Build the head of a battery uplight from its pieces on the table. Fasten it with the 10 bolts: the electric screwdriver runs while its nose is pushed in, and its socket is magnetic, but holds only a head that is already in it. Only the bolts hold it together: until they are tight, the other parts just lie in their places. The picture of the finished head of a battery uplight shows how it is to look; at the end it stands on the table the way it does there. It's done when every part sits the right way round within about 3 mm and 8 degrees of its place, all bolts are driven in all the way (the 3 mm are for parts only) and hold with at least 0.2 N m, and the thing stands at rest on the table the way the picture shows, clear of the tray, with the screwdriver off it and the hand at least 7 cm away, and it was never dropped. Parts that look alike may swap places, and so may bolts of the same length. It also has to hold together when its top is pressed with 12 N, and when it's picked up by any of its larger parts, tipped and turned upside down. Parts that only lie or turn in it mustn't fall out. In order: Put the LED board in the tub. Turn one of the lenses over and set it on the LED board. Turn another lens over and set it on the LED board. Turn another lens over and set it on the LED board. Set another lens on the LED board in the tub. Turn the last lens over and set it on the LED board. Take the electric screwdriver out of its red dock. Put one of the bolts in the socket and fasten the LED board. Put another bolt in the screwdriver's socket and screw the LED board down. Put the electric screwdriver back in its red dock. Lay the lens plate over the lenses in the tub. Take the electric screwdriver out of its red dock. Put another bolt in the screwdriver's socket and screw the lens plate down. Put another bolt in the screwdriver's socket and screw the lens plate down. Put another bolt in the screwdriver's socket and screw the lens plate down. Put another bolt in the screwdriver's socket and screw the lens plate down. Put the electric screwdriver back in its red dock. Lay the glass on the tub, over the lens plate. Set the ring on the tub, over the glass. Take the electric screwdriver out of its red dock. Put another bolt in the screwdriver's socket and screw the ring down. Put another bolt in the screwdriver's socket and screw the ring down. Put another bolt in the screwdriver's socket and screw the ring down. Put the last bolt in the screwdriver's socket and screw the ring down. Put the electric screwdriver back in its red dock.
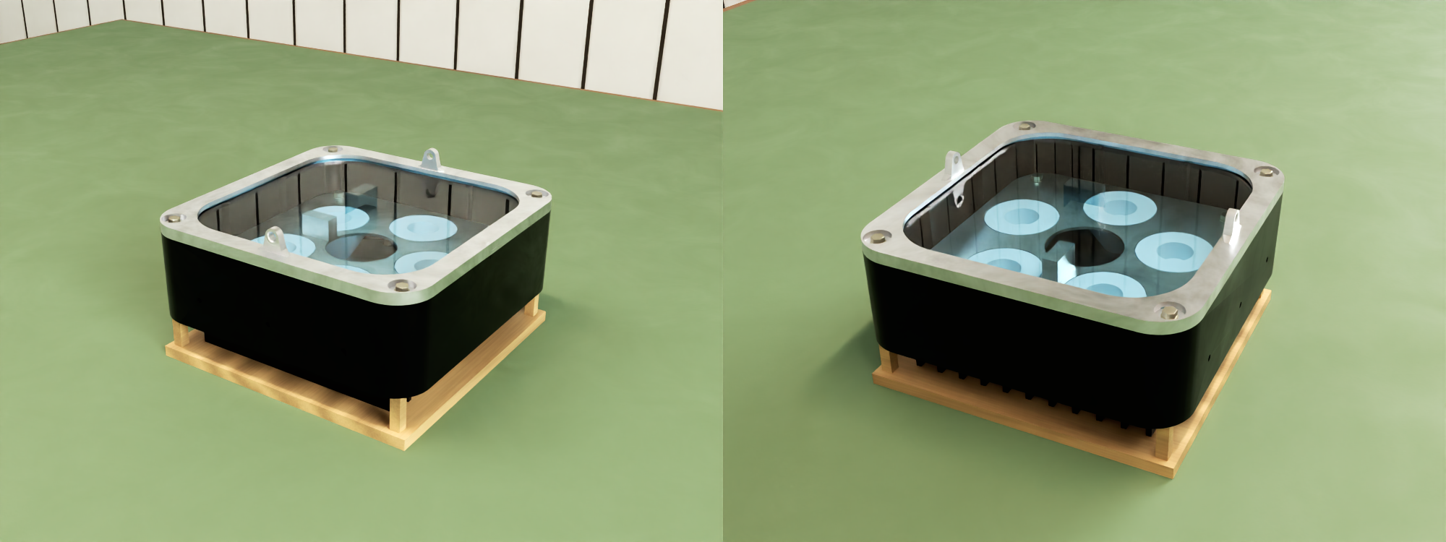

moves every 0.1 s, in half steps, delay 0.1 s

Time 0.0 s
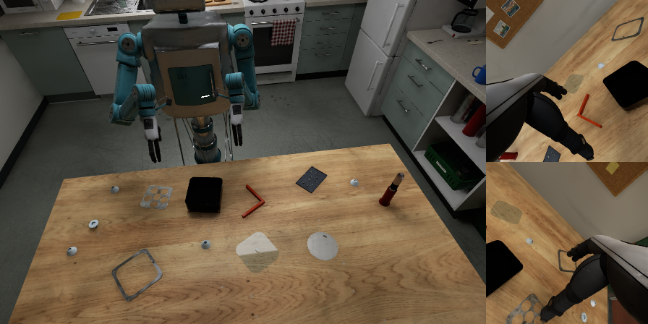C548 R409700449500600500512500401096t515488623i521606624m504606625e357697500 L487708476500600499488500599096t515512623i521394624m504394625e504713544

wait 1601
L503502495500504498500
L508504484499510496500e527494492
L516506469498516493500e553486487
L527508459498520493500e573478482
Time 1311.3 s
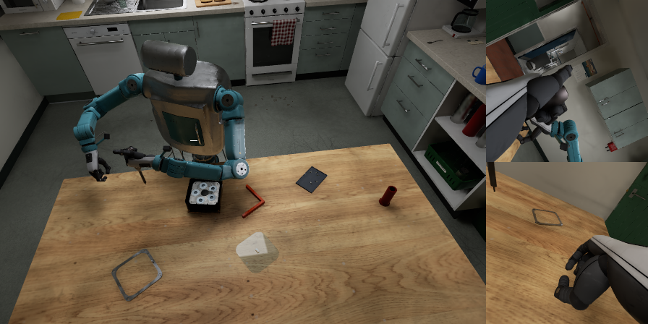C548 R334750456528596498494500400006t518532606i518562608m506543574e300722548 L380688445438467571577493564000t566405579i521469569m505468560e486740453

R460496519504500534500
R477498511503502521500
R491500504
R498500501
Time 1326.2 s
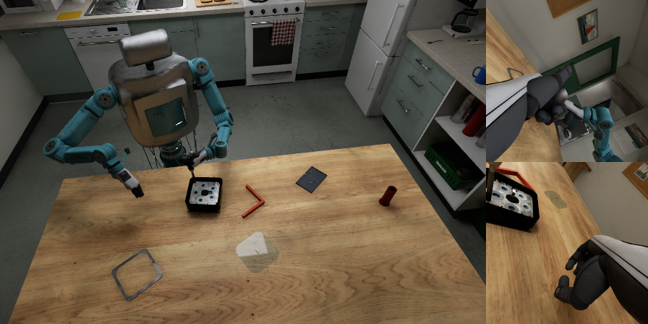C548 R377749429500600500573500432006t518532606i518562608m506543574e291717466 L420721460405468503505492600000t566405579i521469569m505468560e467751553

L500502502
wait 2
L498500500
hold
L500500498
hold
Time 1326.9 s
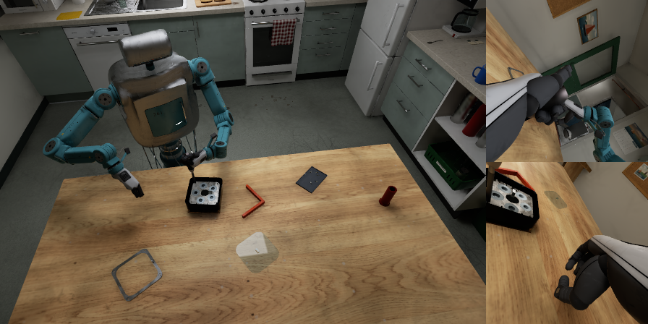C548 R377750429500600500573500432006t518532606i518562608m506543574e291717466 L420722460405468503505492600000t566405579i521469569m505468560e467752554

L502500500
hold
L500500500
L498500500
hold
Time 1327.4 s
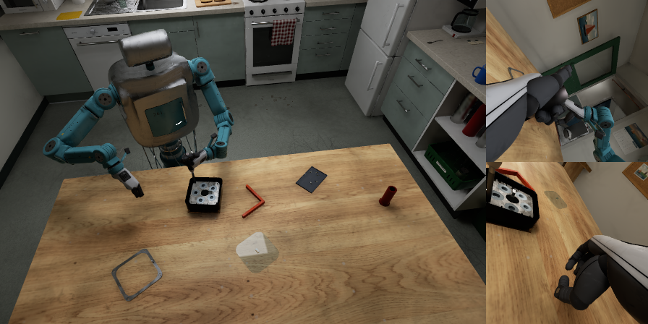C548 R377749429500600500573500432006t518532606i518562608m506543574e291717466 L420722460405468503505492600000t566405579i521469569m505468560e467752554

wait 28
L500502500
L500504500
L498506500
L498508500
L500508500
L500510500
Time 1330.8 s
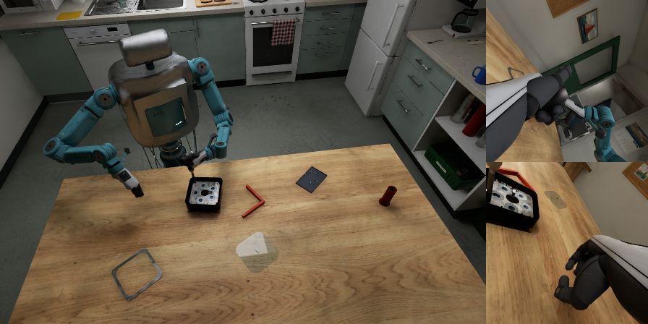C548 R377749429500600500573500432006t518532606i518562608m506543574e291717466 L420723460405468503505492600000t566405579i521469569m505468560e467752554

L500510500
L498510501
hold
L500510500
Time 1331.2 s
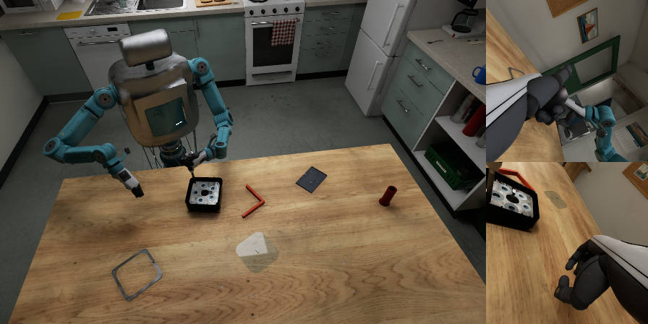C548 R377749429500600500573500432006t518532606i518562608m506543574e291717466 L419723460405469503505493600000t566405579i521469569m505468560e467752554

hold
hold
hold
L500508500
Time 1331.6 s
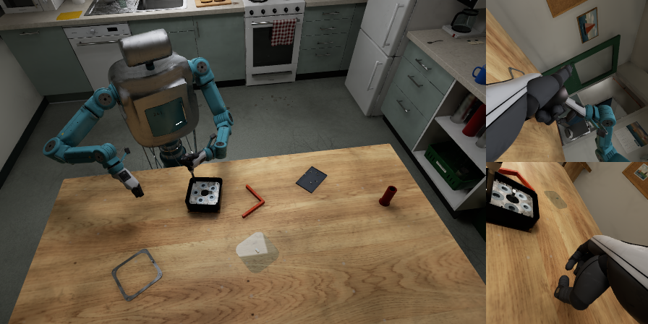C548 R377749429500600500573500432006t518532606i518562608m506543574e291717466 L419724460405469503505493600000t566405579i521469569m505468560e467752554

hold
hold
L500508498
hold
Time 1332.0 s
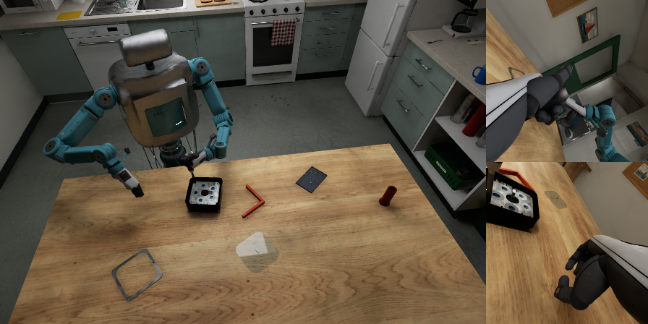C548 R377749429500600500573500432006t518532606i518562608m506543574e291717466 L419724460405469503505493600000t566405579i521469569m505468560e467752554

hold
hold
hold
hold
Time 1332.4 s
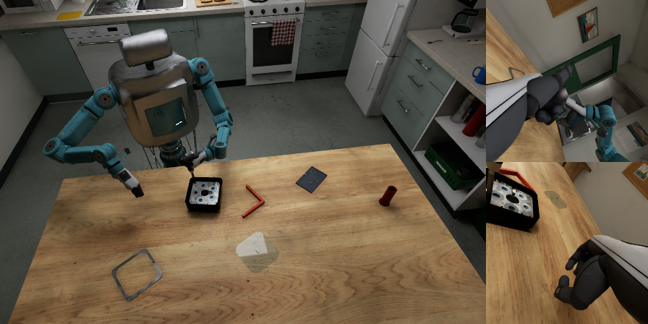C548 R377749429500600500573500432006t518532606i518562608m506543574e291717466 L419724460405469503505493600000t566405579i521469569m505468560e466752554

L502508500
hold
hold
hold
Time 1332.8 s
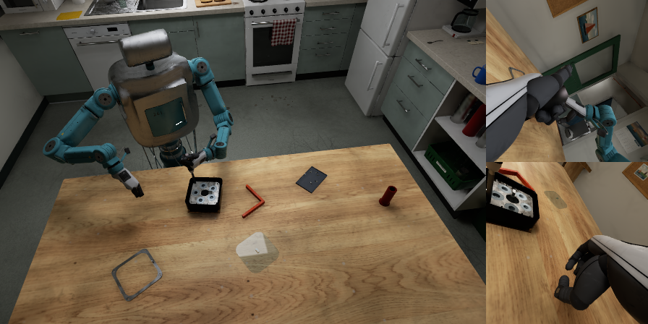C548 R377749429500600500573500432006t518532606i518562608m506543574e291717466 L419724460405469503505493600000t566405579i521469569m505468560e466752554

L500508498
hold
hold
hold
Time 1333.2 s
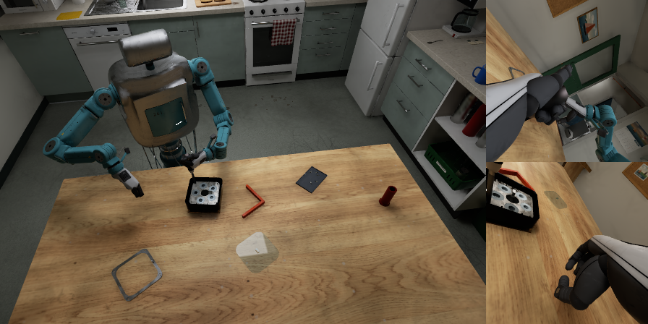C548 R377749429500600500573500432006t518532606i518562608m506543574e291717466 L419724460405469503505493600000t566405579i521469569m505468560e466752554

hold
hold
hold
L500508500
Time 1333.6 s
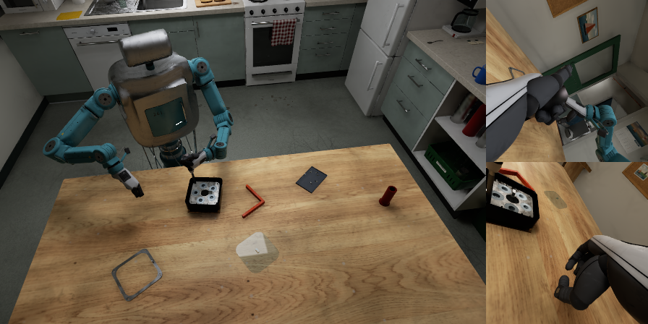C548 R377749429500600500573500432006t518532606i518562608m506543574e291717466 L419724460405469503505493600000t566405579i521469569m505468560e466752554

hold
hold
hold
hold
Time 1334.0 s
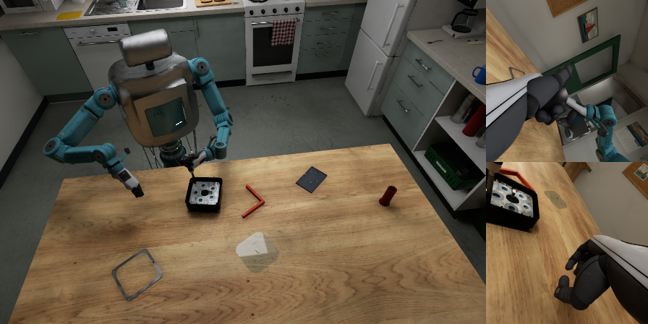C548 R377749429500600500573500432006t518532606i518562608m506543574e291717466 L419724460405469503505493600000t566405579i521469569m505468560e466752554

L500508500
hold
hold
L498508500
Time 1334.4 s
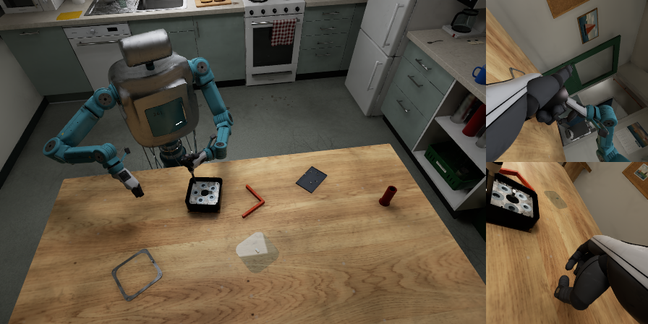C548 R377749429500600500573500432006t518532606i518562608m506543574e291717466 L419724460405469502505493600000t566405579i521469570m505468560e466752554

hold
hold
L500510500
hold
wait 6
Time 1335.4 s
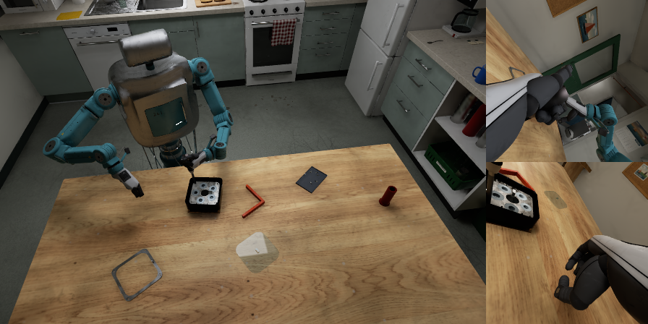C548 R377749429500600500573500432006t518532606i518562608m506543574e291717466 L419725460405469503505493600000t566405579i521469570m505468560e466752554

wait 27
L502508499
L502504499
L502500499503500505500
L505496497
L507492498
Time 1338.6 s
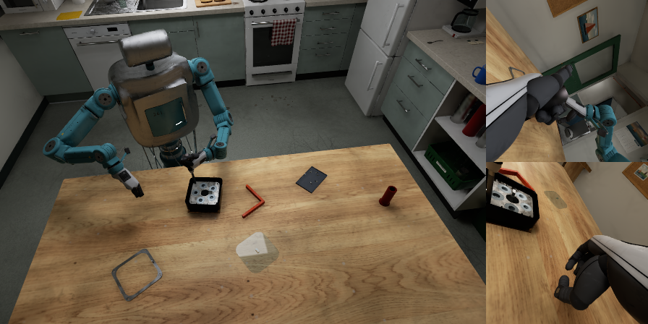C548 R377749429500600500573500432006t518532606i518562608m506543574e291717466 L419724460405469503506492600000t566405579i521469569m505468560e466752554

L506486501
L503470503
L500452500e522486493
L500452500
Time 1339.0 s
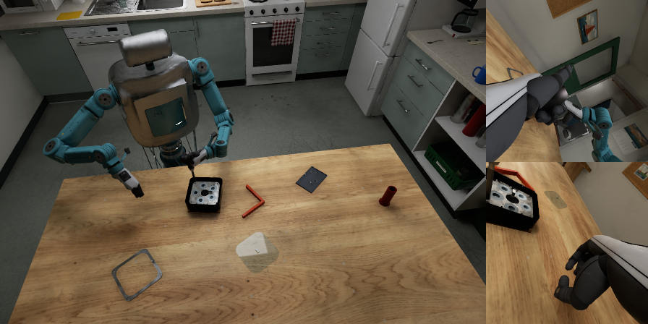C548 R377749429500600500573500432006t518532606i518562608m506543574e291717466 L421719460406467503506492600000t566405579i521469569m505468560e467751554

L500458500
L498472500
hold
hold
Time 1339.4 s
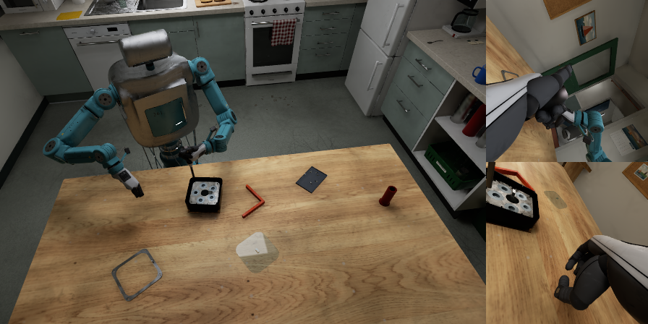C548 R377749429500600500573500432006t518532606i518562608m506543574e291717466 L420712460406467503506492600000t566405579i521469569m505468560e471749552

hold
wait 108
B500501500
B500504498
B500508496
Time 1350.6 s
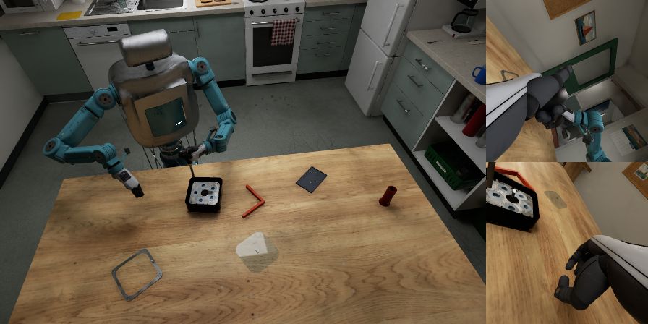C548 R377750429500600500573500432006t518532606i518562608m506543574e291717466 L420712460406467503506492600000t566405579i521469569m505468560e471749552

B500513494
B500518491
B500522489
B500526487
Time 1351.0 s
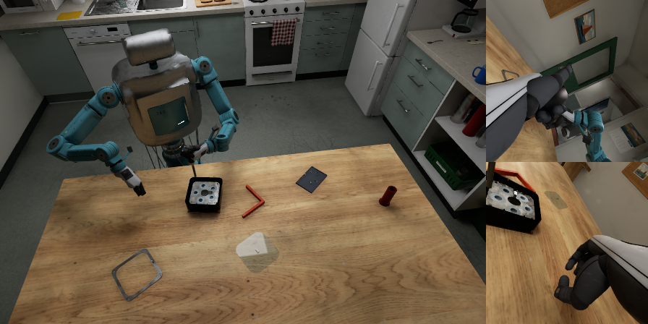C548 R379750432500600500572500430006t518532606i518562608m506543574e294717470 L423712462406467504508492599000t566405579i521469569m505468560e476749553

B501530485
B501535483
B501539481
L501498502 B500542479
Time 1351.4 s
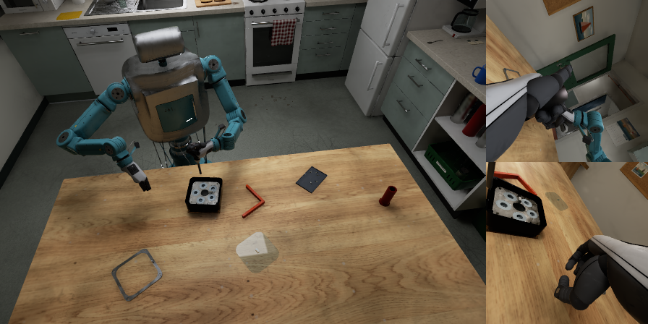C548 R384750439500600500568500427006t518532606i518562608m506543574e301717481 L429712466406467509512492599000t566405579i521469569m505468560e486749555

B500546478
B501549476
B502552474
B502556473
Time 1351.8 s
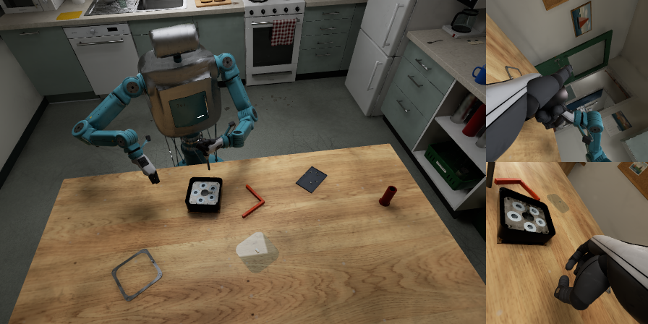C548 R393749449500600500563500422006t518532606i518562608m506543574e313717497 L440712474407467515519492598000t566405579i521469569m505468560e503749558

B501559471
B501561470
B502563469
B502565468
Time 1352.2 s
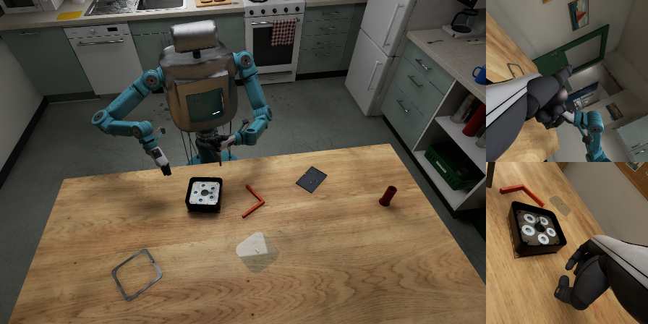C548 R405749461500600500556500417006t518532606i518562608m506543574e329717516 L454712481409467524528492596000t566405579i521469569m505468560e524749559

B502567467
B502569466
B502571465
B502572465
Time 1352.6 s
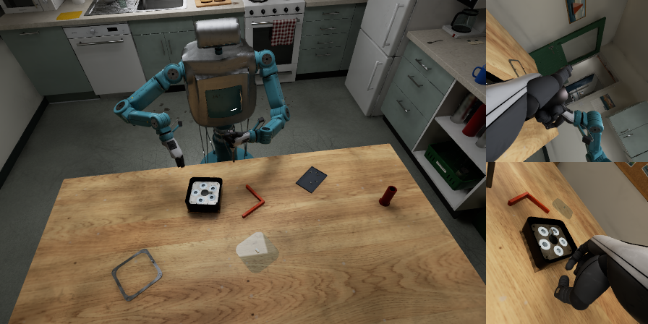C548 R420749473501600500547500412006t518532606i518562608m506543574e351717535 L471712488412467533538492592000t566405579i521469569m505468560e549749559

B502572465
B502572465
B503573464
B503573464
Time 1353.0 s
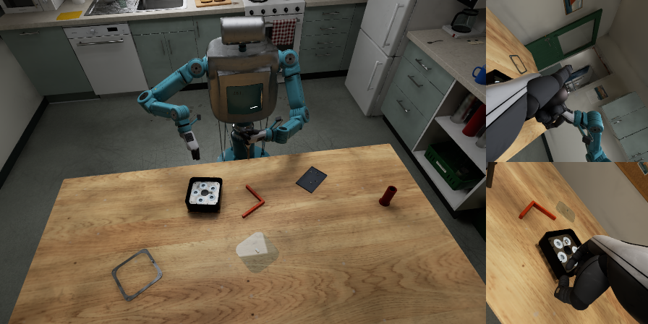C548 R438749485501600500537500407006t518532606i518562608m506543574e376717554 L490712494416467543547492588000t566405579i521469569m505468560e575749555

B502572464
B502571465
B502570466
B502570466
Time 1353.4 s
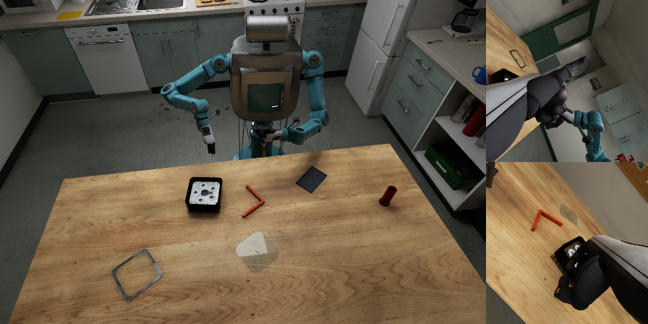C548 R456749494501600500526500404006t518532606i518562608m506543574e402717570 L509712497421467552557492582000t566405579i521469569m505468560e601749549

B502568466
B502566467
B502564469
B502562470
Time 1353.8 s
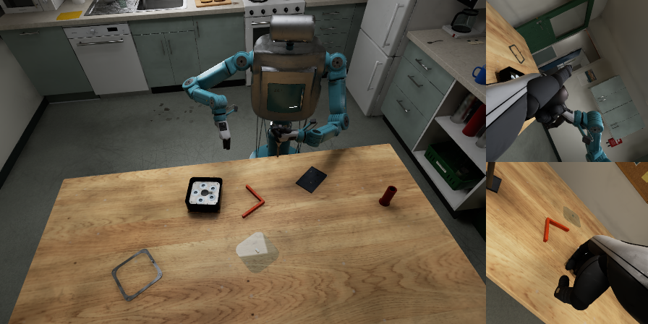C548 R475749501500600500516500401006t518532606i518562608m506543574e429717582 L528712498427467560565492575000t566405579i521469569m505468560e624749540

B501559471
B501556472
B501554474
B501551475
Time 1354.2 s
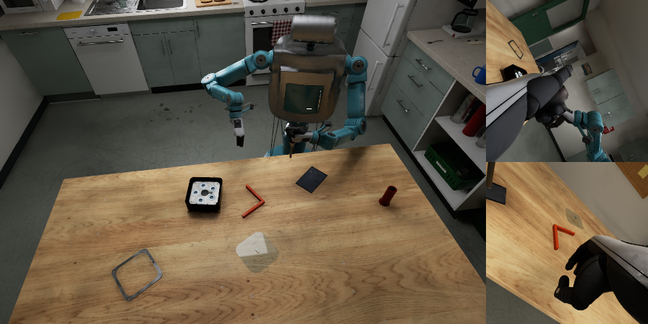C548 R492749505500600500507500400006t518532606i518562608m506543574e454717590 L544712498433467566572492569000t566405579i521469569m505468560e644749530

B501547477
B501543479
B501539481
B500536482
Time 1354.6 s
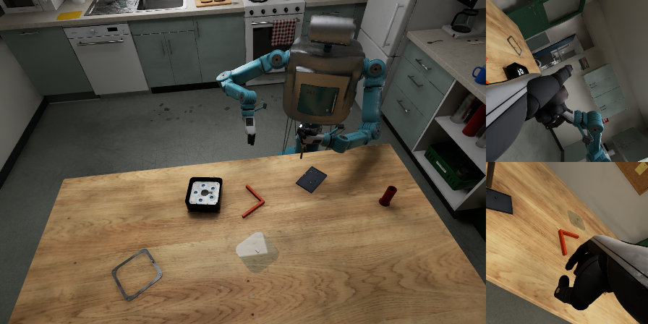C548 R506749507500600500500500400006t518532606i518562608m506543574e474717595 L557712496438467571577492564000t566405579i521469569m505468560e659749522

B500532484
B500527486
B500523489
B500519491
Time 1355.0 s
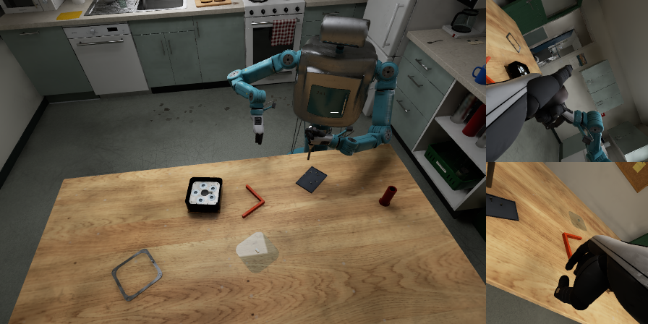C548 R515749508500600500494500400006t518532606i518562608m506543574e487717598 L566712495442467574580492560000t566405579i521469569m505468560e669749515

B500514493
B500510495
B500505497
hold
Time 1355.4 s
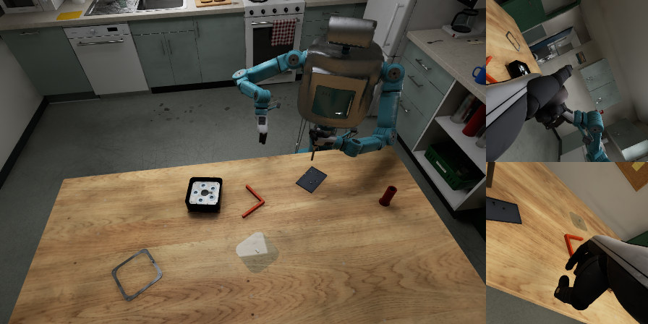C548 R519749509500600500492500400006t518532606i518562608m506543574e494717598 L570712494443467575581492558000t566405579i521469569m505468560e674749512

hold
hold
hold
hold
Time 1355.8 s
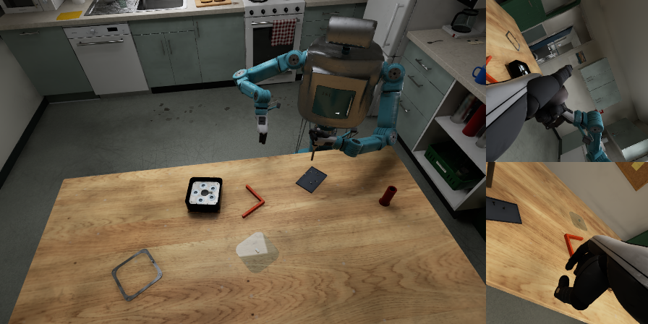C548 R519750509500600500492500400006t518532606i518562608m506543574e494717599 L570712494443467575581492558000t566405579i521469569m505468560e674749512

hold
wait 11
R505502497 L500494500
R514504493500504498500 L502480500
R529510485500508498500 L513468497
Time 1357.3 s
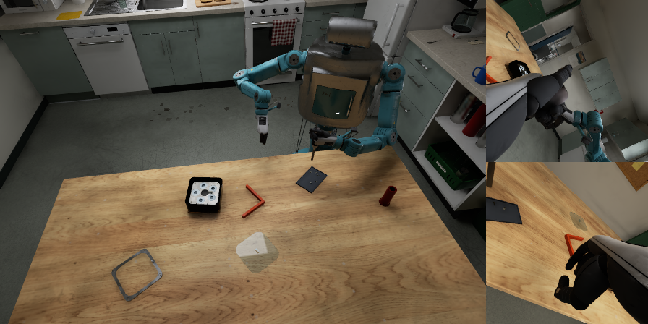C548 R520750509501600500492500400006t518532606i518562608m506543574e494718598 L570711494443467576581492558000t566405579i521469569m505468560e674749511

R548518473499510496500 L534462490498502500500
R563524463500514494500 L555466485498506500500
R571530456500516494500 L573476480500508500500
R574530455500516494500 L586488477500508502500
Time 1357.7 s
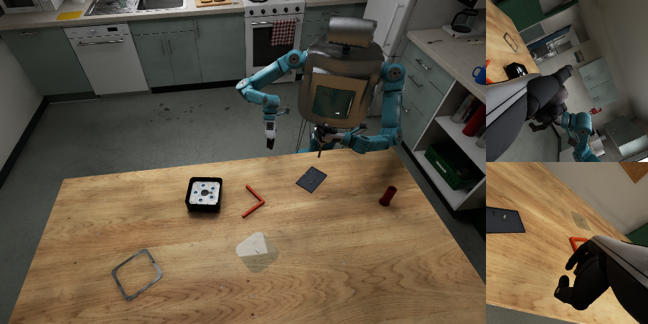C548 R531754502505600500483501402006t518532606i518562608m506543574e499726589 L579704492445468577583492555000t566405579i521469569m505468560e679746508

R575530457500518494500 L595492475498508501500
R576530460500518494500 L595492475498510501500
R576532460497516495500 L593492474500510502500
R575532457497516495500 L582492478500508500500
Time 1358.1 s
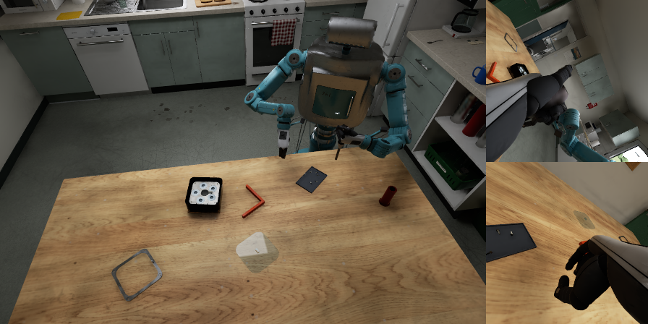C548 R548761492510600499470502405006t518532606i518562608m506543574e511737575 L599702486450467580586493550000t566405579i521469569m505468560e690745508

R575528455498518493500 L560492484498506500500
R577526456498518493500 L537496491
R577530456498516493500 L516498496500504502500
R575530455498516493500e567512457
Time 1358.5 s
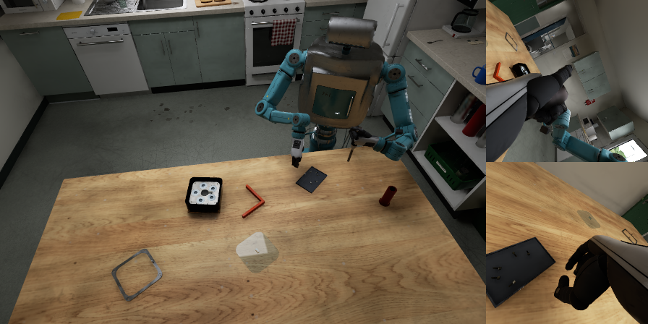C548 R564767482514599496458502409006t518532606i518562608m506543574e525744563 L611701483453468582588493548000t566405579i521469569m505468560e697743508

R574528455497516495500
R568528462497514495500
R553532472497512495500
R533530484497508497500
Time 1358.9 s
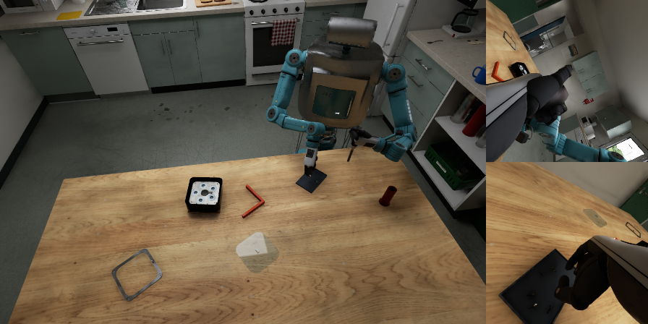C548 R580774473517598493448503415006t518532606i518562608m506543574e540746554 L611701483454467582588494547000t566405579i521469569m505468560e696743508

R517522492
R505514497
R500508500
hold
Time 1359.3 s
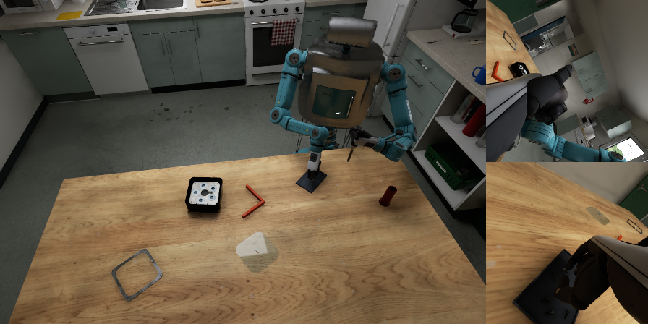C548 R583778471518598492446503416006t518532606i518562608m506543574e545747553 L611701483454467582588494547000t566405579i521469569m505468560e696743508

hold
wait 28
R502502499
R502508499
R503516497
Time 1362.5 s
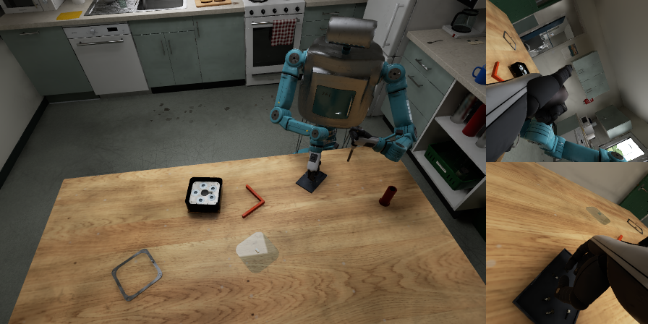C548 R583779471518598491446503416006t518532606i518562608m506543574e545747554 L611701483454467582588494547000t566405579i521469569m505468560e696743508

R506524493
R506526493
R503524495
R500518498
